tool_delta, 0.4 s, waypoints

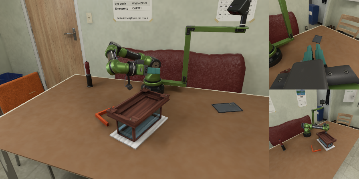R 96 327 882, 90 24 36, 42 -26 -87, 12. Camera 625, -1 43 90, 100 3 0

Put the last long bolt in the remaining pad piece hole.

R523511610542480478500
